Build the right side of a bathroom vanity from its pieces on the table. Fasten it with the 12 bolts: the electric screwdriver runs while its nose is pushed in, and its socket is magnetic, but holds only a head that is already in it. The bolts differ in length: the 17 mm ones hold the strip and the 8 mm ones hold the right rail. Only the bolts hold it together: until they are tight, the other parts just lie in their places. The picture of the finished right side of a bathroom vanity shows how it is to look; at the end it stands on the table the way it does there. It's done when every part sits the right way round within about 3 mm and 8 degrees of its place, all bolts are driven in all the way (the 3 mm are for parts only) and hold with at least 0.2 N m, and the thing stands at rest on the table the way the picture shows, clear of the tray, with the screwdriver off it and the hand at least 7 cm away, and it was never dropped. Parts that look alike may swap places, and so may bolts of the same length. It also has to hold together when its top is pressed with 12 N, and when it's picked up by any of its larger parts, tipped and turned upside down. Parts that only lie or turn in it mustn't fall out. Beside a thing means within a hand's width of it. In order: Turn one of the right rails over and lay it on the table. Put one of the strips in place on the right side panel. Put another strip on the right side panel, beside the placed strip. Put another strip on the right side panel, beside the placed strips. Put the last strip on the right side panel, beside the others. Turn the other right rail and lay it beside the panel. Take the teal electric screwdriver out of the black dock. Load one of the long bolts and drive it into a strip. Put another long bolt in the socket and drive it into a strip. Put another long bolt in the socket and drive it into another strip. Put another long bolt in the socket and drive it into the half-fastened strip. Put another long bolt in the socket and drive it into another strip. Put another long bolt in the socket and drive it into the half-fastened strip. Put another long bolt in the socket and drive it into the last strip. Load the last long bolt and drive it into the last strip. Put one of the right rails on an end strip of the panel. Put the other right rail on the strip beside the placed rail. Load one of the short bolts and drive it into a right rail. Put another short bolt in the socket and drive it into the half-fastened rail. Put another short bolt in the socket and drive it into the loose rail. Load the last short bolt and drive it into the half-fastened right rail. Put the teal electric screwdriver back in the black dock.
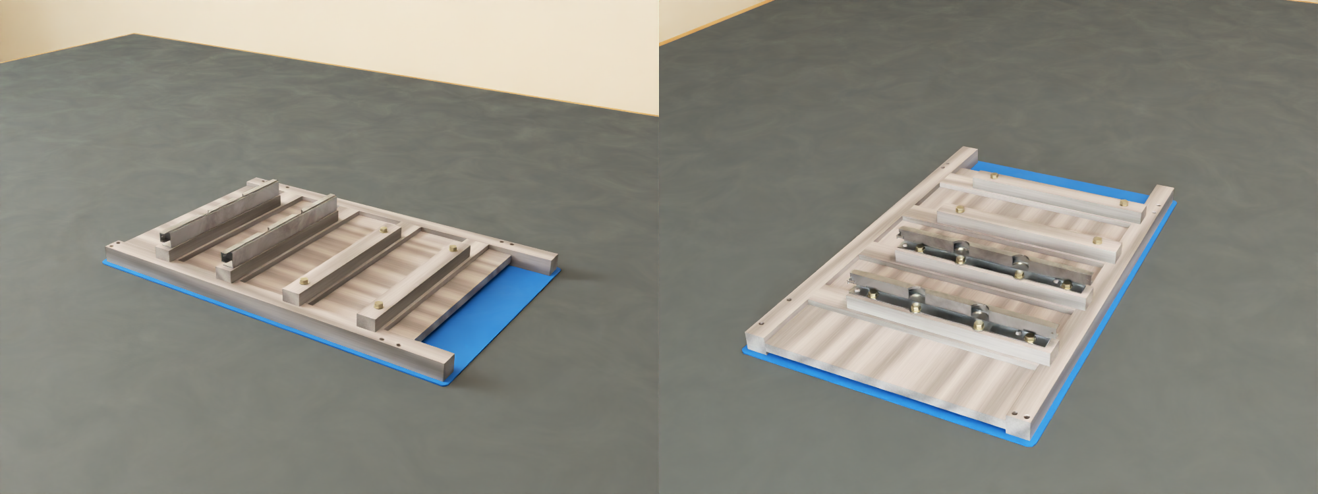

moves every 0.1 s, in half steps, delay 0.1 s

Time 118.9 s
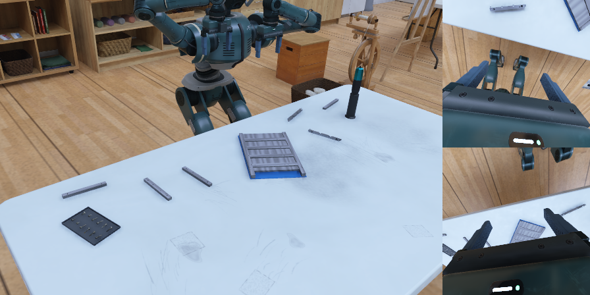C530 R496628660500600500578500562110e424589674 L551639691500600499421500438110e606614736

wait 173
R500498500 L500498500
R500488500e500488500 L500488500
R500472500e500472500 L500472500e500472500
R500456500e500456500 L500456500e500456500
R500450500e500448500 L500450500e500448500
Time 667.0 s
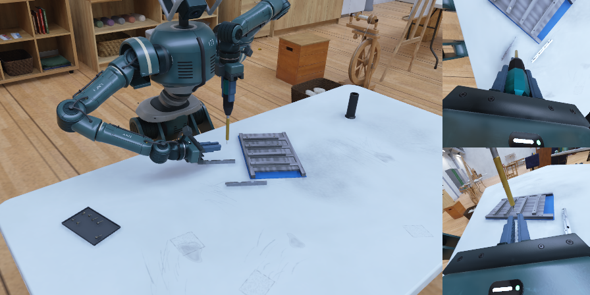C530 R500682560587516546546507411008e383645542 L507638564501600499547499412033e549575628

R466500467521508532500 L590516525e554506542
R466498467521510532500 L599520529
R464498468521510532500 L600518531
R461500467520510533500 L601518532
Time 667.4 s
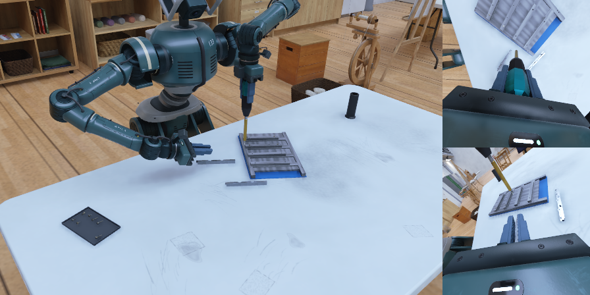C530 R492681553585529545537530412008e378637543 L525641569500600499547499412033e560576637

R461500467520512533500 L601518532
R461500467521514532500 L599520532e543518551
R461500467520516530500 L589522528
R463500466519516531500 L571518520
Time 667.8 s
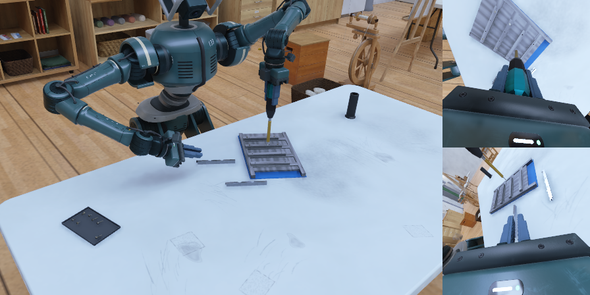C530 R484681546580541543519550416008e374631546 L547646576500600500547499412033e571581648

R464502468519516531500 L549518515
R464502468519518531500 L526518508
R464502468519518531500 L509520504
R463502466516520530500 L502518499
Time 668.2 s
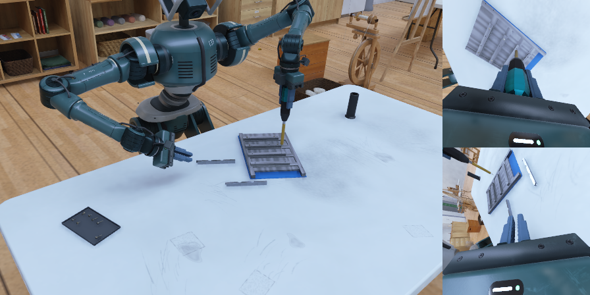C530 R476682539575553540496563423008e371628548 L558651580501600500547499412033e576585653

R463504466516520530500 L499514498
R463502466515522528500 L497506499
R463502466515522528500 L498502501
R463504466515524528500
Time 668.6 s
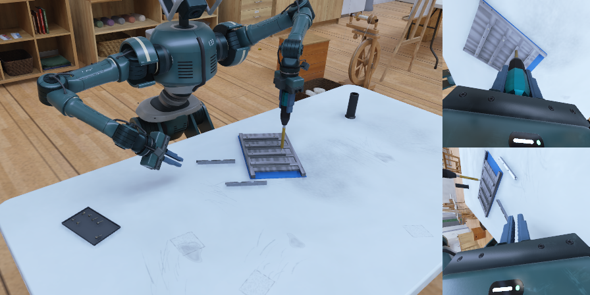C530 R468682532568564536471568433008e369627549 L558654580501600500547499412033e577586652

R463506466514524527500
R463504466512526528500
R461504467512526528500
R461504467511526526500
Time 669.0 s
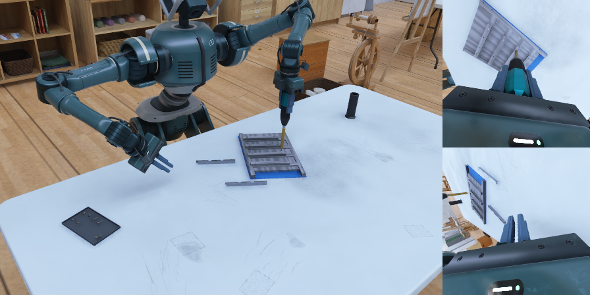C530 R461683525560574531446566448008e368626550 L558654580501600500547499412033e577586652

R461506467511528526500
R461506467508528525500
R461508467508528525500
R462508464508530525500
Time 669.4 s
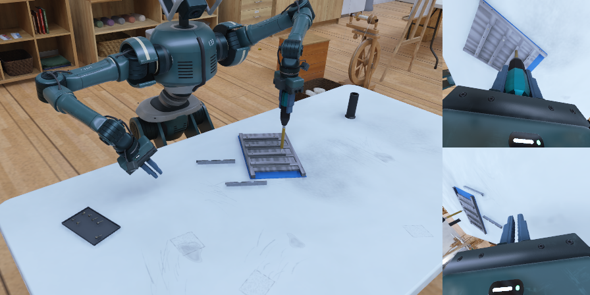C530 R451684517549583526423555468008e368626550 L558654580501600500547499412033e577586652

R462508464507530524500
R460508465506530525500
R461508467505530523500
R460508465505532523500
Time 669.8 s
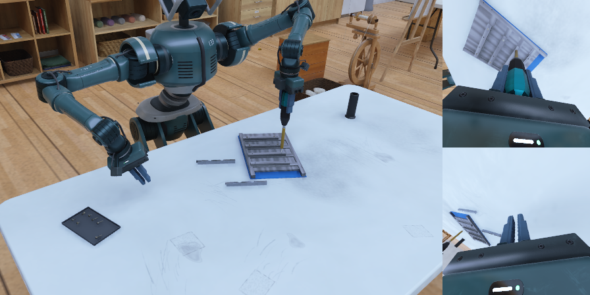C530 R444686510540589521411543488008e369626550 L558654580501600500547499412033e577586652

R460510465503532524500
R463510466502532522500
R463510466501532521500
R460510465501534521500
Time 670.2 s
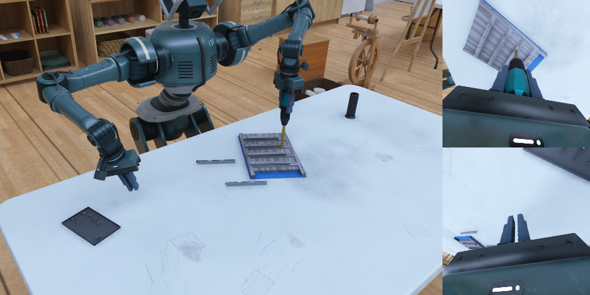C530 R436688503529594515405528511008e370626549 L558654580501600500547499412033e577586652

R460512465499534522500
R460512465498534520500
R460512465497534518500
R460512465495534519500
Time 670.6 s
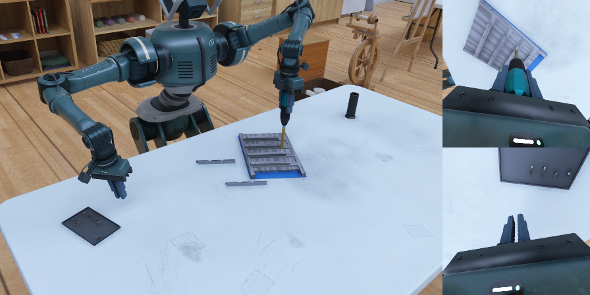C530 R428690495518598509407513535008e371626548 L558654580501600500547499412033e577586652

R461516467495534519500
R463526466494532518500e511496491
R465536470495530515500
R474538476495522510500
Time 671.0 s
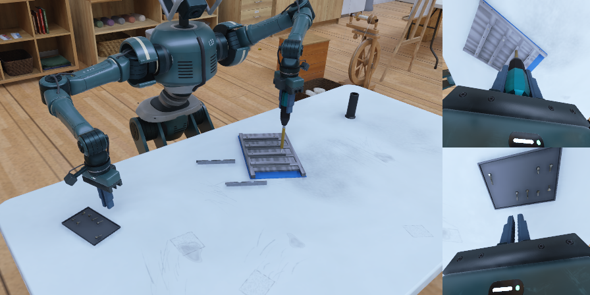C530 R419694488506600503418503557008e373626546 L558654580501600500547499412033e577586652

R482534485495516508500
R492518491
R498508497
R500504500500500500500
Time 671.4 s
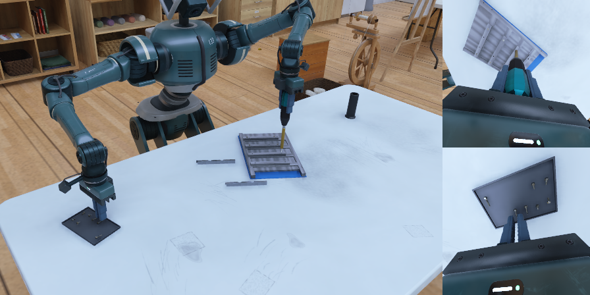C530 R415701484500600500426500567008e375627545 L558654580501600500547500412033e577585652

hold
hold
hold
hold
hold
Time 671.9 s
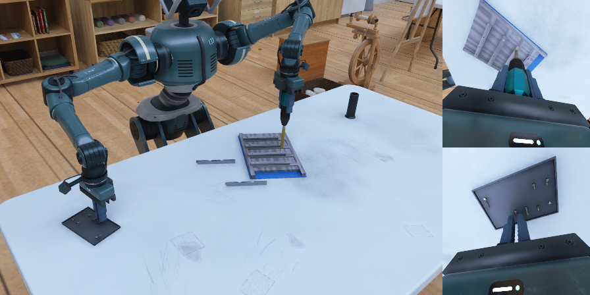C530 R415701484500600500426500567008e375628545 L558654580501600500547499412033e577585652

hold
hold
hold
hold
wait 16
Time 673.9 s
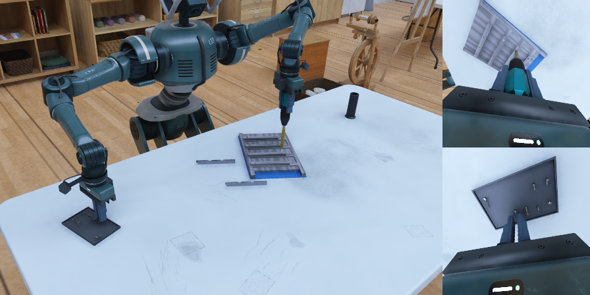C530 R415701484500600500426500567008e375627545 L558654580501600500547499412033e577585652

hold
hold
hold
hold
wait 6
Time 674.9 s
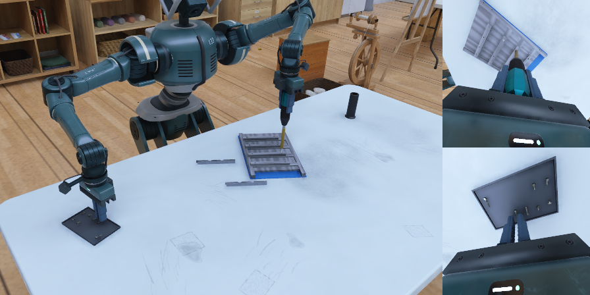C530 R415701484500600500426500567008e375627545 L558654580501600500547499412033e577585652

hold
hold
hold
hold
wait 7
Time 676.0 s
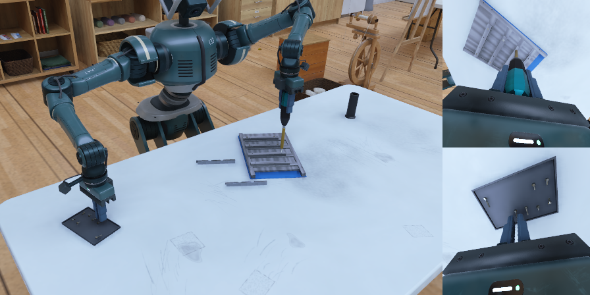C530 R415701484500600500426500567008e375627545 L558654580501600500547499412033e577585652

hold
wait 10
R500502500
R498510501 L499498498
R498514501 L499502498
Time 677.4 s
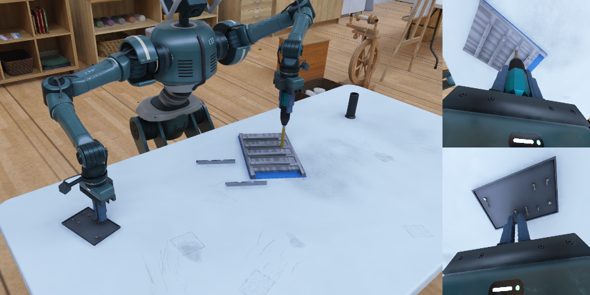C530 R415701484500600500426500567008e375628545 L558654580501600500547499412033e577585652

R498514501 L497504499
R501510502 L498506501
R501508502
R498506501
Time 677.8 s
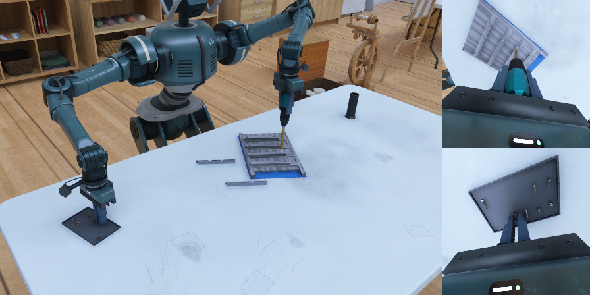C530 R415704484500600500426500567008e375628544 L558655579501600500547499412033e577586652

hold
R498502501500500500492
hold
hold
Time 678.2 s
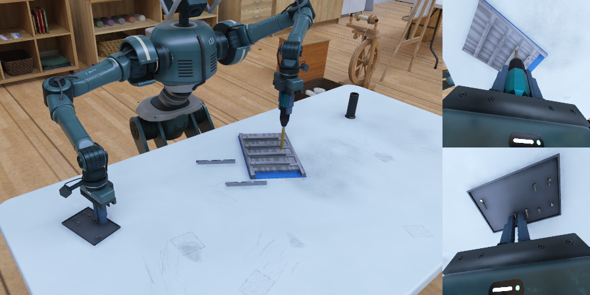C530 R415704484500600500426501567007e375628544 L558655580501600499547499412033e577586652

hold
hold
hold
hold
hold
R502502499
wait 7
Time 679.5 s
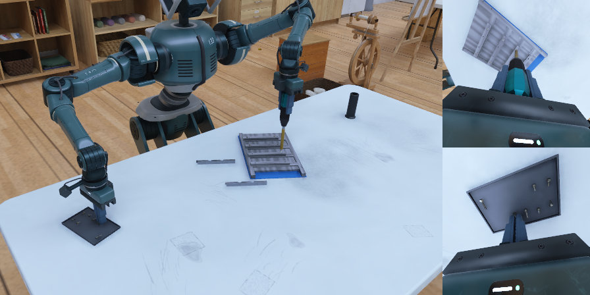C530 R415704484500600500426500567002e375628544 L558655580501600499547499412033e577586652

hold
hold
L500498500
L502494499
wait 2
R500502500500500500500 L500500500
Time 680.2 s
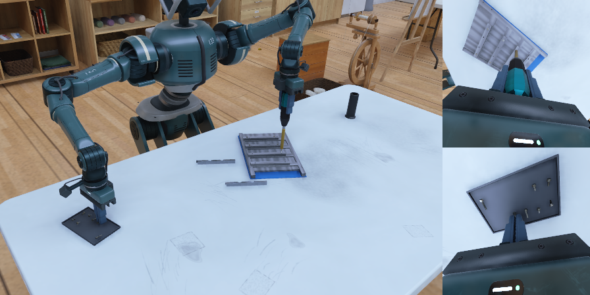C530 R415704484500600500426500567002e375628544 L558655580501600500547500412033e577586652

L500504500
hold
hold
hold
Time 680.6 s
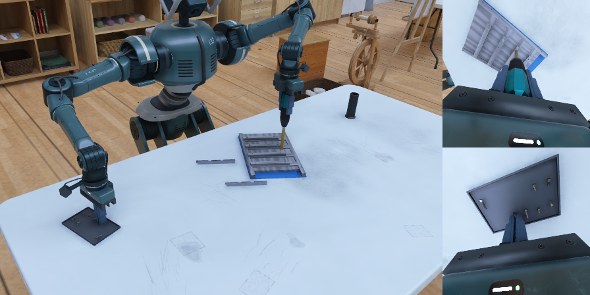C530 R415704484500600500426500567002e375628544 L558656580501600500547500412033e577586652

hold
hold
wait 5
L499502498
L499506498
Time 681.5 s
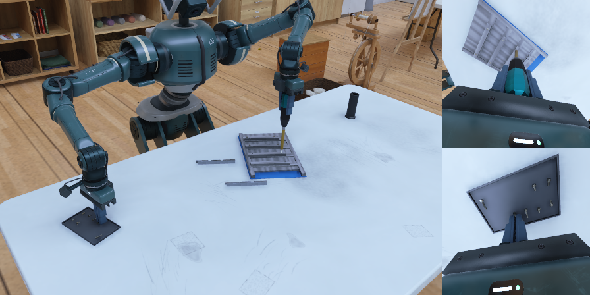C530 R415704484500600500426500567002e375628544 L558656580501600500547499412033e577586652

L499508498
L500506500
L500504500
L500502500
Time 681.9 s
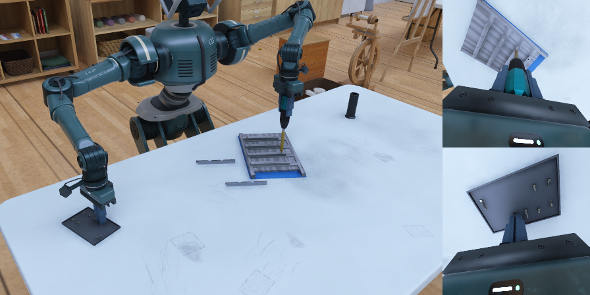C530 R415704484500600500426500567002e375628544 L558657579501600500547499412033e577587651

L497502499
hold
L501502502
L505502501
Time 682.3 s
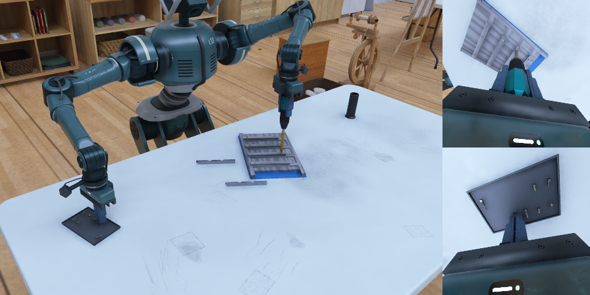C530 R415704484500600500426500567002e375628544 L558658579501600500547499412033e577587651

L504502500
L501502497
L497500499
L496500505
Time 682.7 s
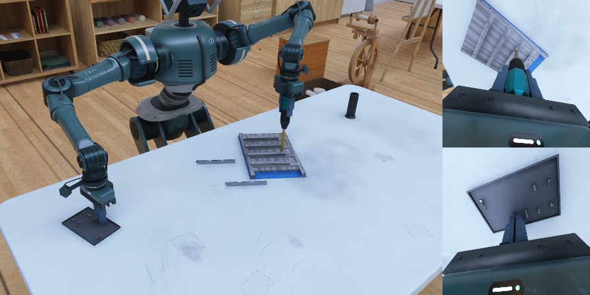C530 R415704484500600500426500567002e375628544 L558658579500600500547500412033e577587651

L498500504
L501500497
hold
hold
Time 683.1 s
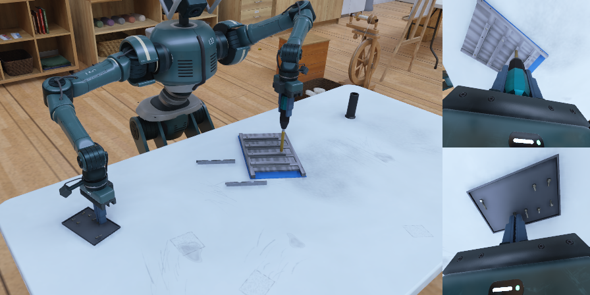C530 R415704484500600500426500567002e375628544 L558658579501600499547499412033e577587651

hold
hold
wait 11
R500494500 L500502500
R500484500 L500504500
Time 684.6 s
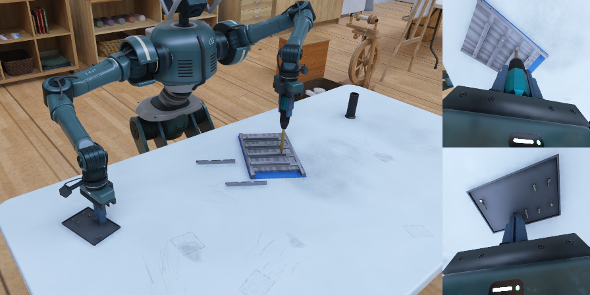C530 R415704484500600500426500567002e375628544 L558658579501600500547500412033e577587651

R503464501500498500500 L500508500
R507448503501494497500 L500510500
R516450511504486495500 L500510500
R526468524508478490500
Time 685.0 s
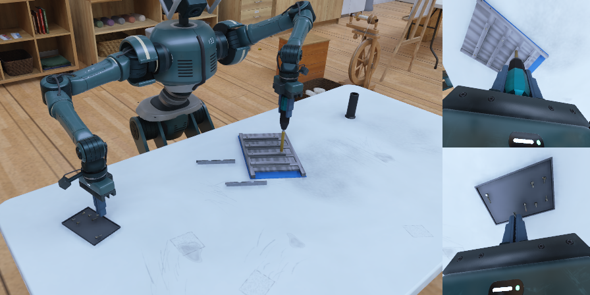C530 R417695486502600501422501563002e373626546 L558658579501600500547499412033e577587651

R535482530509470488500
R536490532508466486500
R539492533510466485500
R541490534509466483500 L500508500
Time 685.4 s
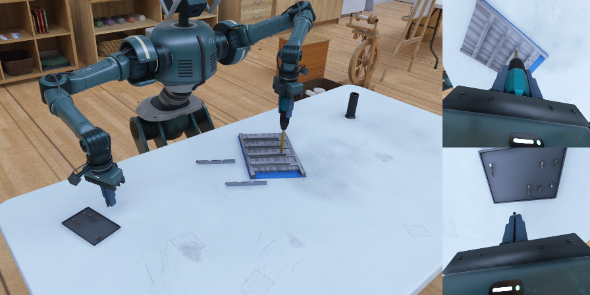C530 R423692491509599507411505546002e373626546 L558659579501600500547499412033e577587651

R541490534506464482500
R536492532506466482500
R536492532506466482500
R539492533505466481500
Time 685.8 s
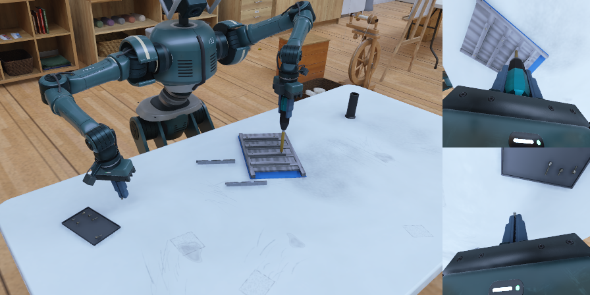C530 R431690499519597516404515523002e373626546 L558659579501600500547499412033e577587651

R540492535502468480500
R537494534502468480500
R536492532502468480500 L500508500
R537492531503468477500
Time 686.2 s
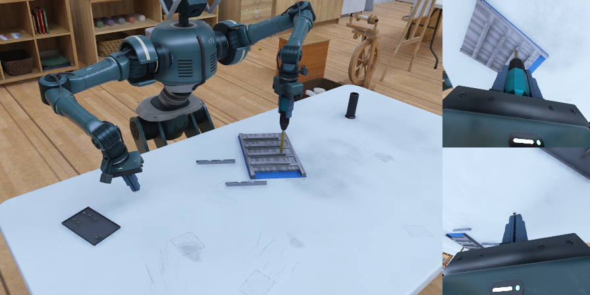C530 R439688506528593523404529499002e372626547 L558659579501600500547499412033e577587651

R539492533501468478500 L502508499
R539492533500468477500
R540490532499470475500
R541492534497470476500
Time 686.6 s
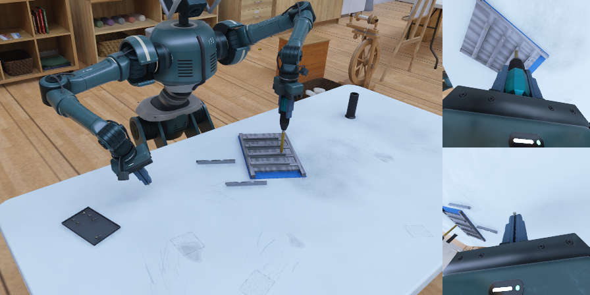C530 R447687513537588531413544477002e373627546 L558659579501600500547500412033e577588651

R540492532497470476500
R540492532497470476500 L500508500
R539494533496472474500
R539496533495474473500
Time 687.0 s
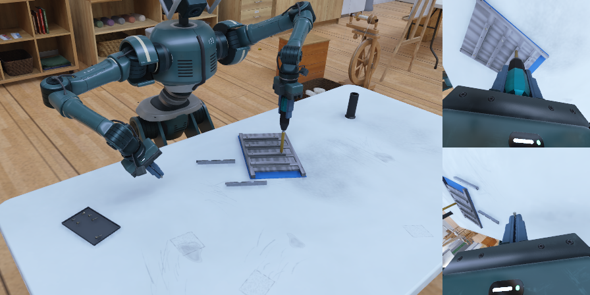C530 R457685521545580539432559456002e374628545 L558659579501600500547500412033e577588651

R539494533495474473500 L499508498
R539492533495474473500
R537494534494474471500e506500494
R537494531492474472500
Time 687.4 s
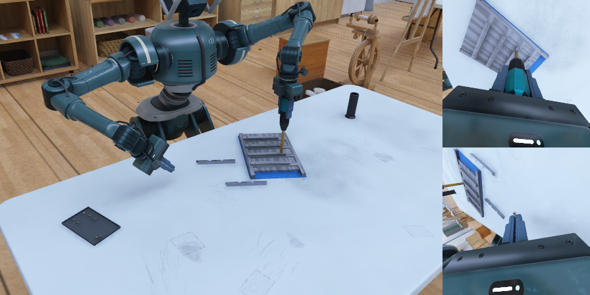C530 R465684528553572545456569442002e375629544 L558659579501600500547500412033e577588650

R537494531491476470500
R537496534491478470500 L500508500
R537498531491478470500
R537498531491478470500
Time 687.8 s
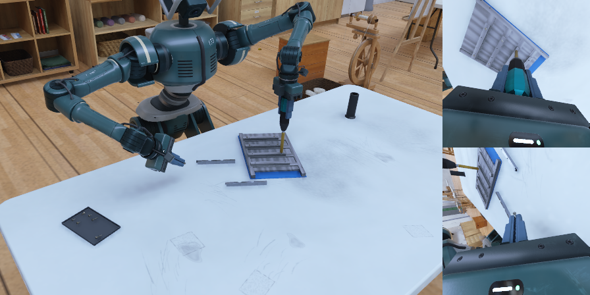C530 R472683534559564550479571433002e376630544 L558660579501600500547500412033e577588650

R537500531490480468500
R535498530490480468500
R535498530490482468500 L500508500
R537500531488482468500
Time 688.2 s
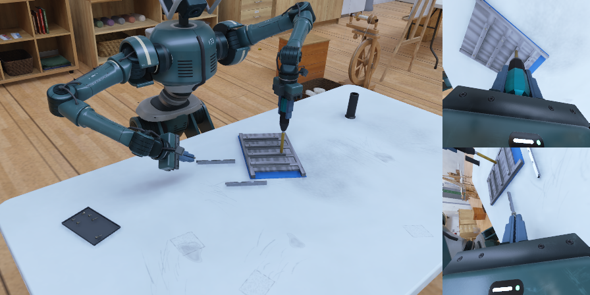C530 R479682541564554555506568427002e379633542 L558660579501600500547500412033e577588650

R537500531488482468500
R536498532488484468500
R535498530487486466500
R536500532487486466500
